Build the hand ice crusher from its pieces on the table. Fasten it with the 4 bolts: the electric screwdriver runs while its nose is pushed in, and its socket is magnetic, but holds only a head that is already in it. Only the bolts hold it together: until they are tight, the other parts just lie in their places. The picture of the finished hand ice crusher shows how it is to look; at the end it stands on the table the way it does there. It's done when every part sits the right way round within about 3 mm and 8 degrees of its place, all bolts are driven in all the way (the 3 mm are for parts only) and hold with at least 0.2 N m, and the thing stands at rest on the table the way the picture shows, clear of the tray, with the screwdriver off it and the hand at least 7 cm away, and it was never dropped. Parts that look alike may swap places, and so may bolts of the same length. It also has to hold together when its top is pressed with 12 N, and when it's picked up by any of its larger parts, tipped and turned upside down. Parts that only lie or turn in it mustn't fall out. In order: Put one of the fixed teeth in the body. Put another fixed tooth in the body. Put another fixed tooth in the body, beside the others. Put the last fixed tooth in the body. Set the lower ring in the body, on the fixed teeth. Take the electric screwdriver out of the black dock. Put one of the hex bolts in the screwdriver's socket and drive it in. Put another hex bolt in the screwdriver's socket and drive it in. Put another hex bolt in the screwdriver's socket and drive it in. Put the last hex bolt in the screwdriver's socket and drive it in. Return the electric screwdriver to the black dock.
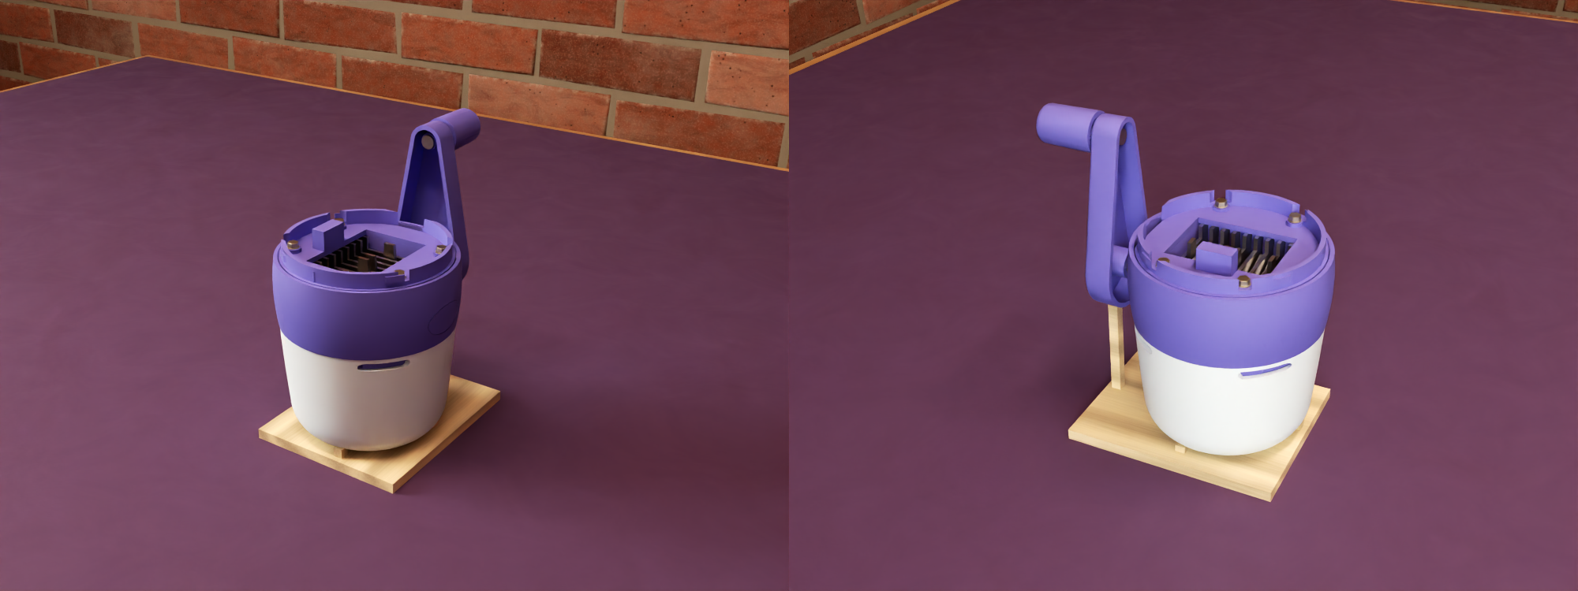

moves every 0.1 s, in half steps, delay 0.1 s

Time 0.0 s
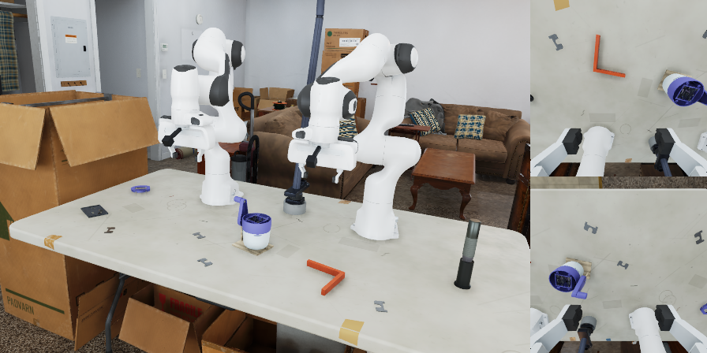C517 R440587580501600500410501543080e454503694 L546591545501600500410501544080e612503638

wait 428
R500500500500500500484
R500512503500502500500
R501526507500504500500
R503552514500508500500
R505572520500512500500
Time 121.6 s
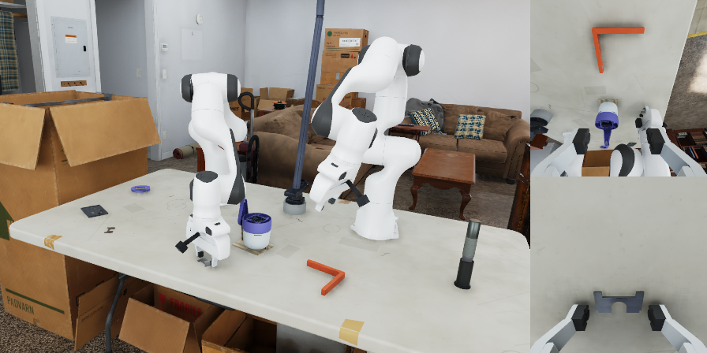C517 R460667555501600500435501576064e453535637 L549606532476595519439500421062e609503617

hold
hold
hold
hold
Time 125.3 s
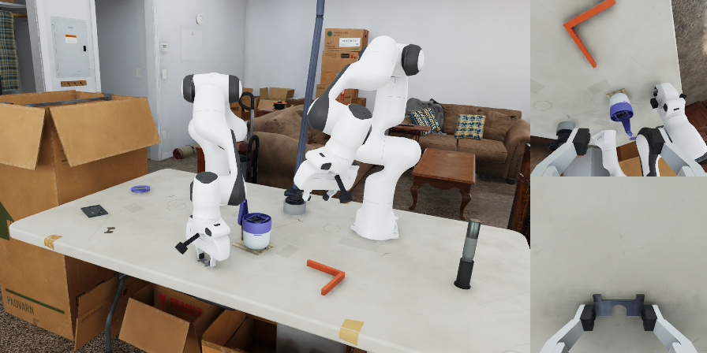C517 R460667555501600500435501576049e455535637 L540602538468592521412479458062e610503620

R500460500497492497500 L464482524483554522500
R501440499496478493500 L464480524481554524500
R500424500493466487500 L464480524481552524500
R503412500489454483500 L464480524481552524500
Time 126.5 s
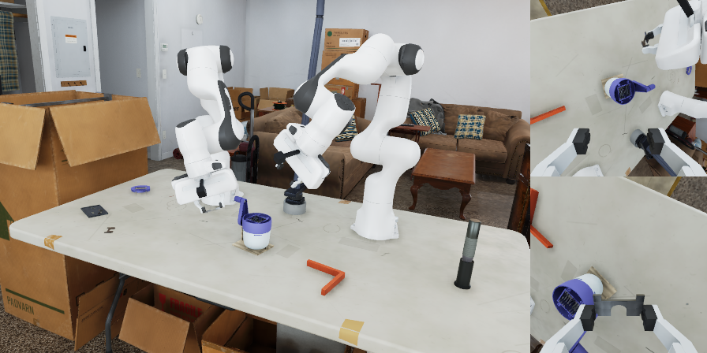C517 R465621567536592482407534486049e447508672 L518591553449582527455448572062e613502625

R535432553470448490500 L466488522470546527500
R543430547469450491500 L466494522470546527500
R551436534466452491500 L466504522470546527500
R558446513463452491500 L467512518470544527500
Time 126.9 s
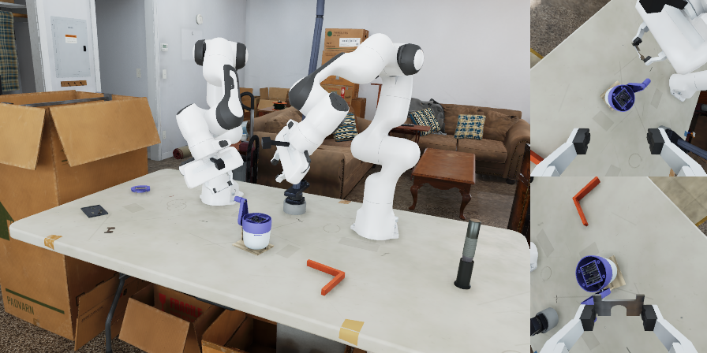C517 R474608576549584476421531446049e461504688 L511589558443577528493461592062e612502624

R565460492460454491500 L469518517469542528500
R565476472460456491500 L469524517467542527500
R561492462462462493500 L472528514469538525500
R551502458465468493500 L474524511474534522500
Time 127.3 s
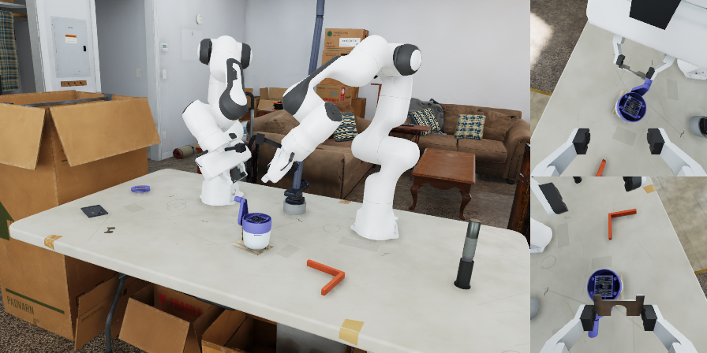C517 R487602572561574472445514418049e460504687 L504594561437572529528486595062e609503621

R541506462470476495500 L482520510480526517500
R530506471480484497500 L487512507484518513500
R519504482487490498500 L493508504490510507500
R507502490
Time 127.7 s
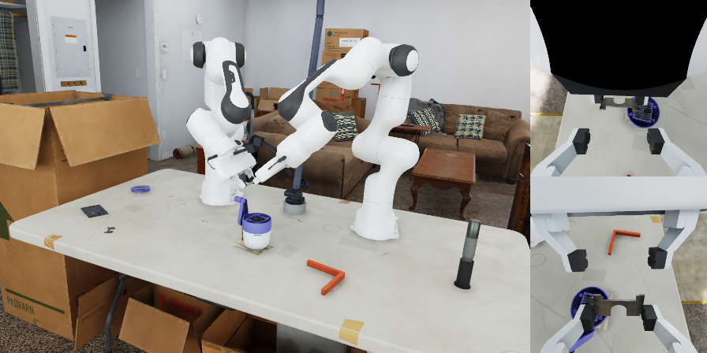C517 R493603565567568469457501410049e456506679 L501597562435570530543501590062e607503619

hold
L500500500
hold
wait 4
L496502501
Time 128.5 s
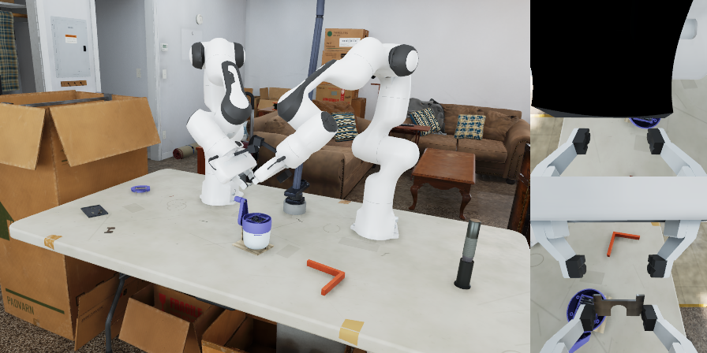C517 R494603565567567469457501410049e455506679 L501597562435570530543501590062e607503619

L489506503
L483510505501500501500
L482510507
L483510505
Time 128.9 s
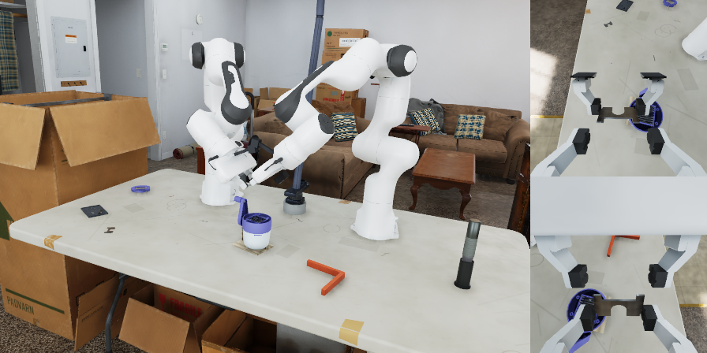C517 R494603565567567469457501410049e455506679 L498599564435569531543500590062e605503617

L487508504
L493508501500500500476
hold
hold
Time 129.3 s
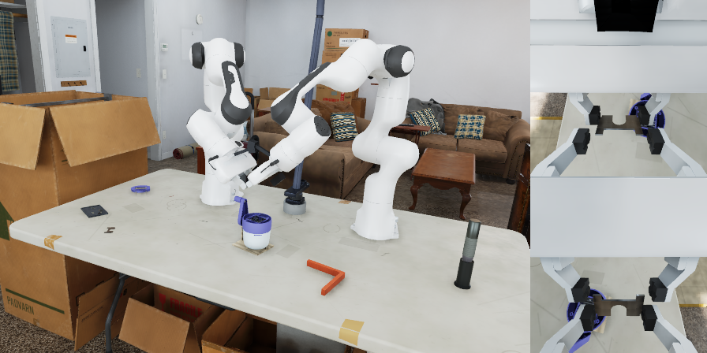C517 R494603565567567469457501410049e455506679 L496600564435569531543500590057e603504616

L500500500
L500500500
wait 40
R500500500499500499514
R500500500499500499513
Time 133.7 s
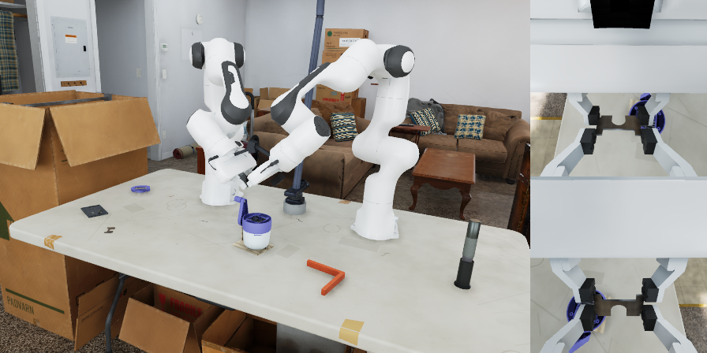C517 R494603565567567469457501410049e455506679 L496600564435569531543500590049e603504616

R500500500500500500500
R500500500
R499498501 L501500501
R489490506 L510496502497502497500
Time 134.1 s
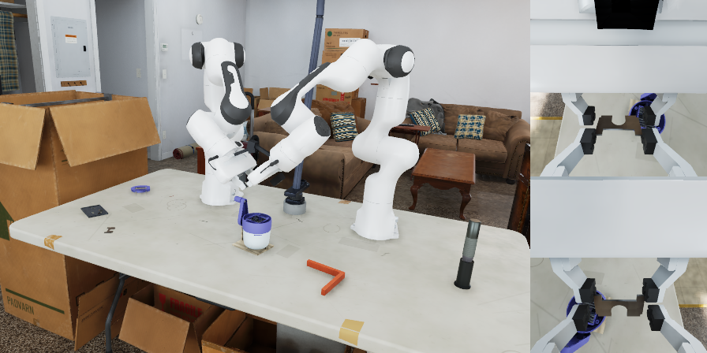C517 R494603565567567469457501410062e455506679 L496600564435569531543500590049e603504616

R474478511 L517494503493502490500
R453468521500498503500 L515512519483506477500
R436466529501496507500 L508536540475512466500
R420474536500496511500 L502552557469516457500
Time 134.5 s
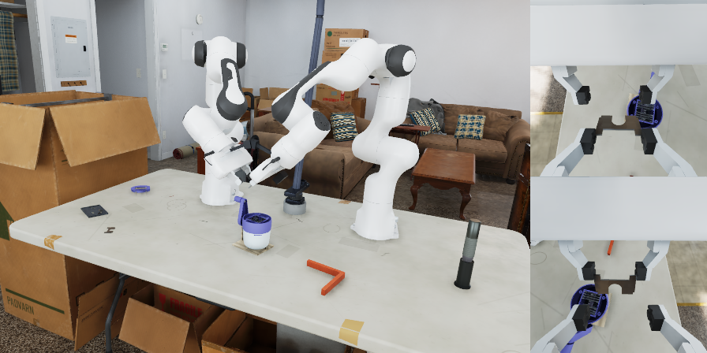C517 R487598569567568469458500409062e460504687 L499602567444578527546502589049e604503619

R411488540500494514505 L502558562467516452500
R408510540501492518500 L502562562468516450500
R409530536501492518500 L502564557472516454500
R413546532501492518497 L502562542479514464500
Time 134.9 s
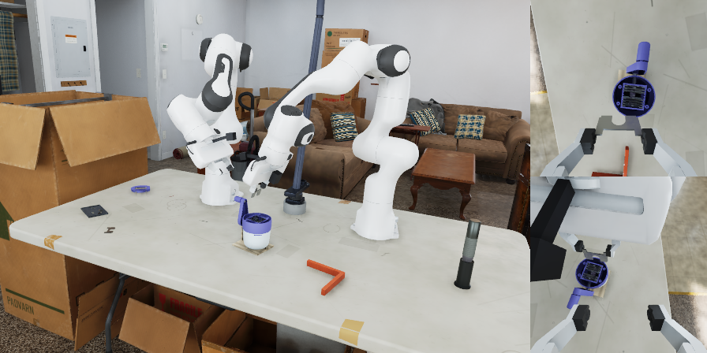C517 R469597577560575472462496407067e462503693 L500614579477596512557504582049e600504619

R416556526503492517500 L503558531486510474500
R419560523503492517500 L501556518493506484500
R421562525503492517500 L500552511497504491500
R419558526503492517500 L501542504
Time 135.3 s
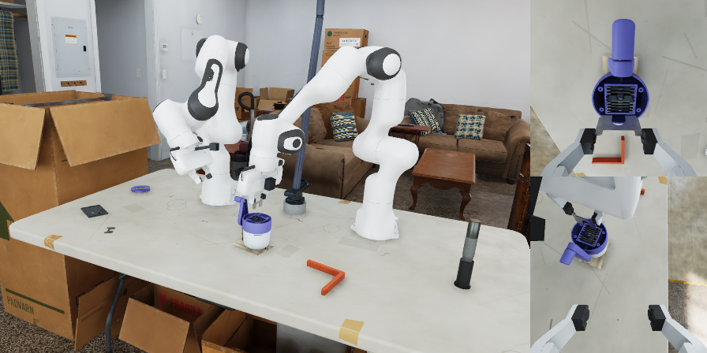C517 R451609583552582476469492405064e457503689 L500626584494600504563501578049e592507614

R416556526503492517500 L500532503
R413552526503492517500 L500518500
R412550527503492517500 L500506500
R412546527503492517500
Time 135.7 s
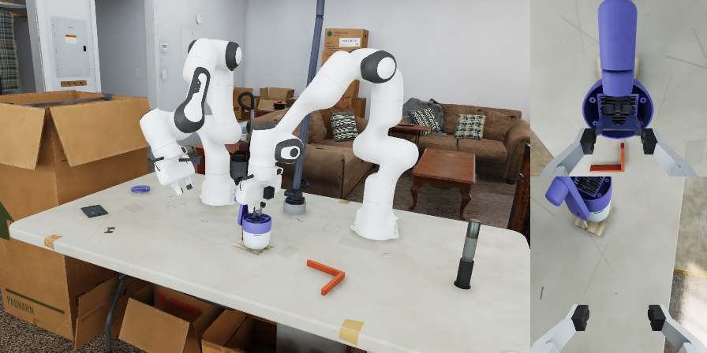C517 R434620588544588481476491403064e449504684 L501632585494600504563501577049e590508612

R409544527501492516500
R409540527503492517500
R411538529504492516500
R409534527504492516500
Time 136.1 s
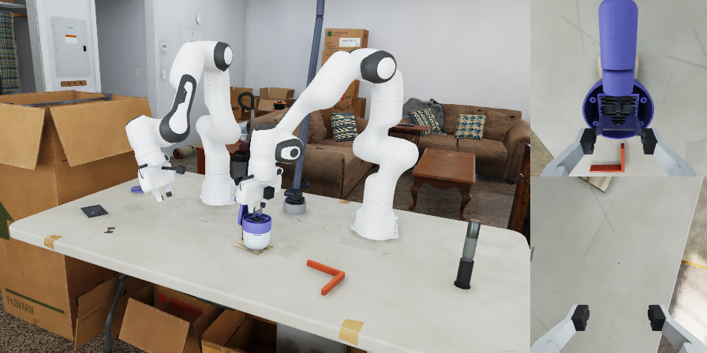C517 R415629594535593485483490402064e440506680 L501632585494600504563501577049e590508612

R406530527503492517500
R405526529503492517500
R404522530504492516500
R401514530504492516500
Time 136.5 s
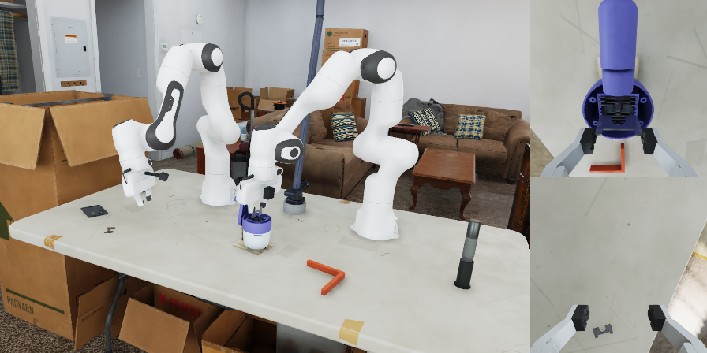C517 R392636601524597490492491401064e432509678 L501632585494600504563501577049e590508612

R404512530504490516500e462512501
R406514530505490517500
R411526529505490517500
R425546523507490518500
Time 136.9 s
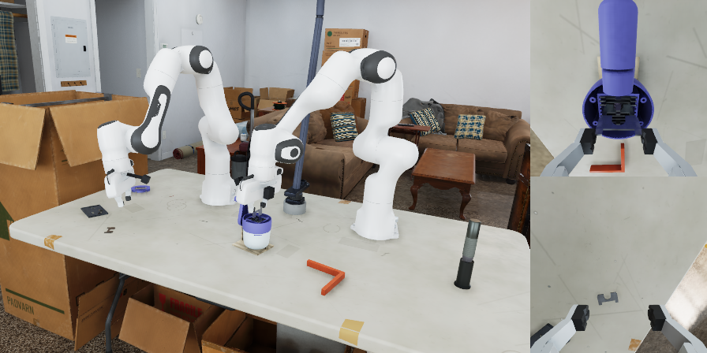C517 R375639607515599494499494400064e424512677 L501632585494600504563501578049e590508612

R440568519507488518500
R466576511505490517500
R484570504504492513500
R497554500503494509500
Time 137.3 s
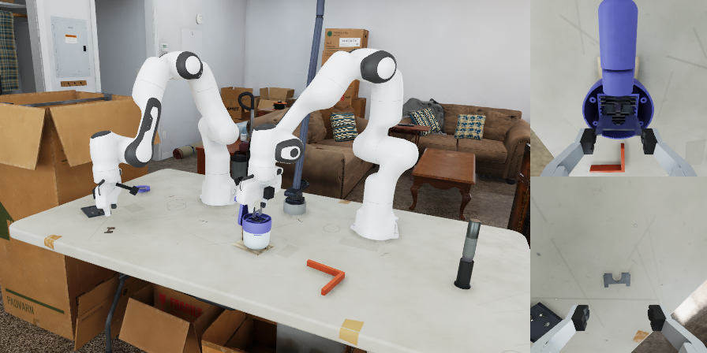C517 R364652611504600499508499400064e415519671 L501632585494600504563501577049e590508612

R500536500501496507500
R501518499
hold
hold
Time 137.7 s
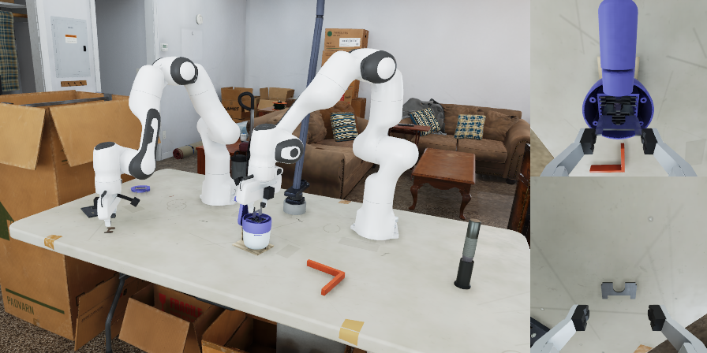C517 R364659610500600501510501401064e413522668 L501632585494600504563501577049e590508612

hold
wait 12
L500502500
L500508500499500501500
L501514499499500504500
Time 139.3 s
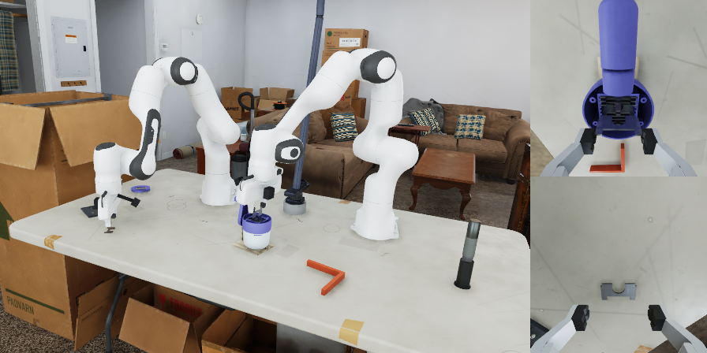C517 R364659610500600501510501401064e413522668 L501632585494600504563501578049e589508611

hold
hold
hold
hold
hold
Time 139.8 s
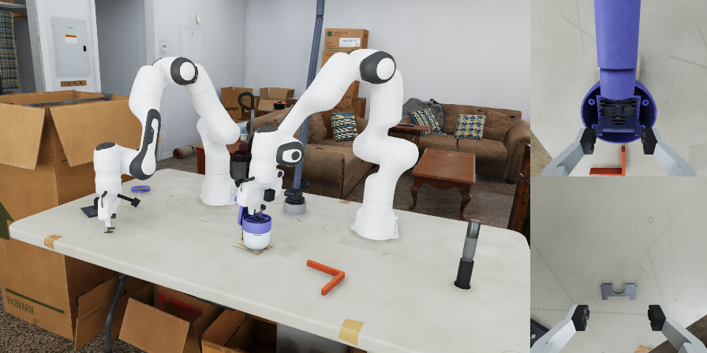C517 R364659610500600501510501401064e413522668 L501633585492600503563502577049e589508611

hold
L500502500
L500504500
L500506500
L500508500
L500508500
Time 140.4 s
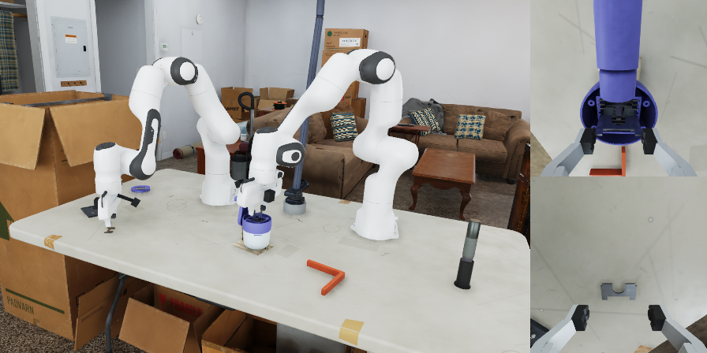C517 R364659610500600501510501401064e413522668 L501635585492600503563502577049e588509610

L500508500
L499508499
L499508499
L499508499
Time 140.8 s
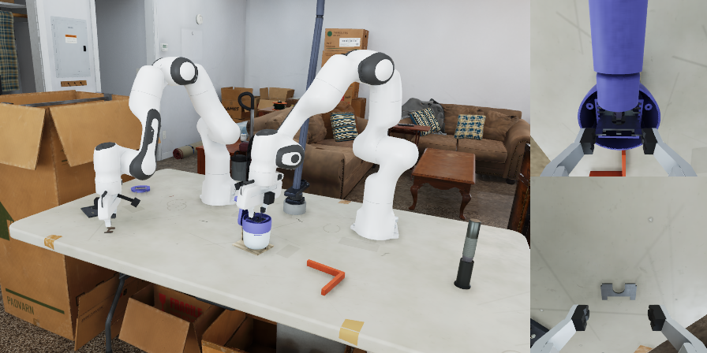C517 R364659610500600501510501401064e413522668 L501636584493600503563502577049e587509609

L500510500
L500510500
L500510500
L500510500
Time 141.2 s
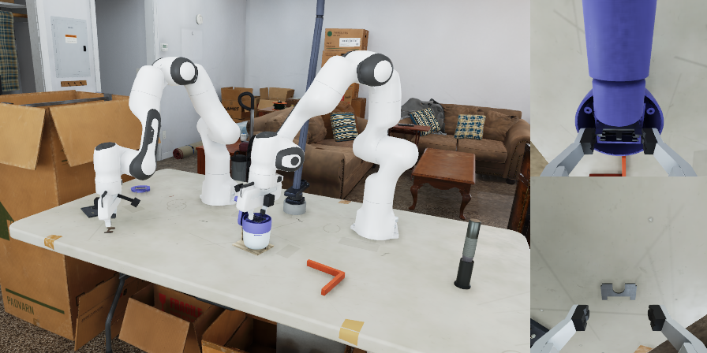C517 R364659610500600501510501401064e413522668 L501638585492600503563502578049e586510608

L500510500501500499500
L500508500
hold
hold
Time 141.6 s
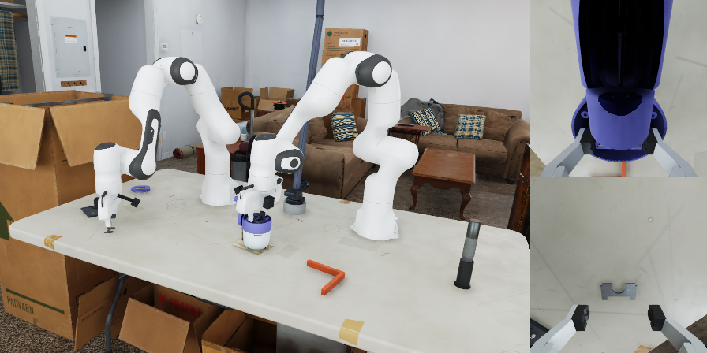C517 R364659610500600501510501401064e413522668 L500640585493600504563501578049e585511607

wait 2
Le503502489
L500500500500500500515
L500502500500500500505
L500500500
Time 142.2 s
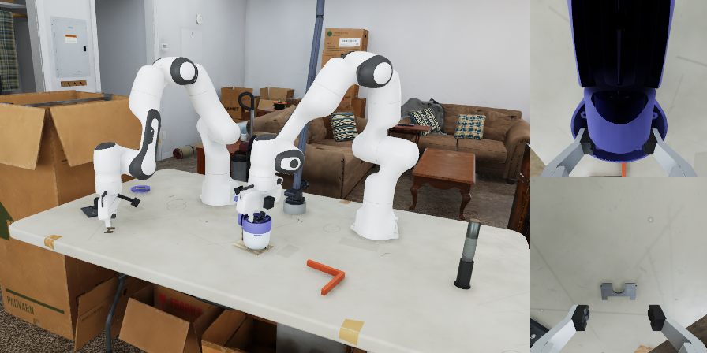C517 R364659611500600501510501401064e413522668 L501640585493600504563502577057e585511606

hold
hold
hold
hold
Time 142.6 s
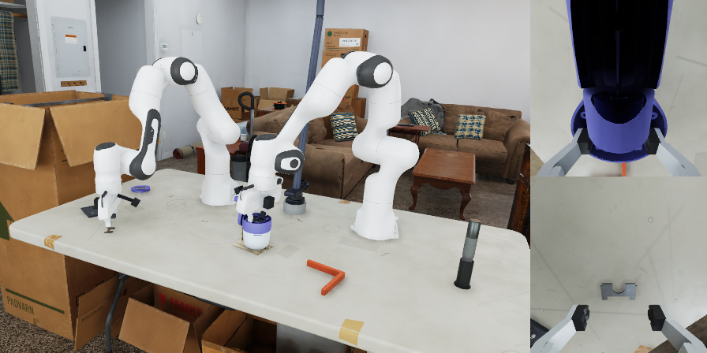C517 R364659610500600501510501401064e413522668 L501640585493600504563502577054e585511606

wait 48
R500508500
R497518500
R497528500
R499528499500500503500
R500526500
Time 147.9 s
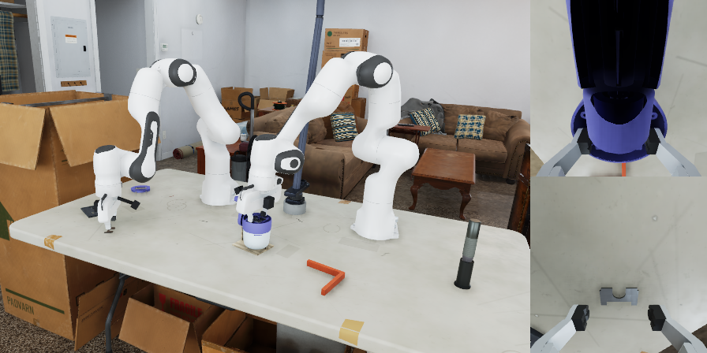C517 R363663610500600501510501401064e411525666 L501640585493600504563502577054e585511606

R500520500
R499514501
hold
R500500500
